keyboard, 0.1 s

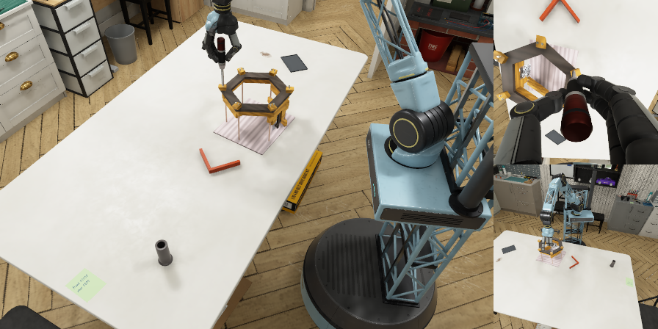R -92 808 1325, -4 100 -1, -91 -3 41, 16, tips 0 -23 174, 30 10 175, 0 16 177, -30 95 176. Base. Camera 1154, 0 73 68, 100 0 0

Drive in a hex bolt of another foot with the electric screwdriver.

> r1 x15
